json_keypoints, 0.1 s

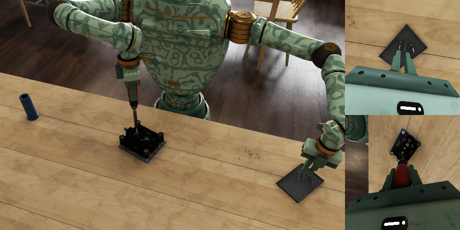R 473 -53 255, -1 0 -100, 86 50 0, 34. L 452 575 62, 0 -10 -100, 10 99 -10, 12. Base. Camera 1168 294 917, -68 -20 -71, -30 95 2
{"right": {"points": [474.3, -53.3, 374.7, 450.0, -66.4, 254.8, 497.0, -39.1, 254.6]}, "left": {"points": [452.9, 586.9, 181.4, 453.9, 590.9, 60.4, 450.7, 559.4, 63.6]}, "base": [0.0, 0.0, 0.000]}

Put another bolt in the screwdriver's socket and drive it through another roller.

{"right": {"points": [474.0, -53.2, 375.8, 464.5, -57.8, 255.8, 481.9, -47.6, 255.7]}, "left": {"points": [451.2, 600.5, 175.4, 448.2, 613.6, 55.1, 452.8, 582.1, 55.8]}, "base": [-0.1, 0.0, 0.000]}
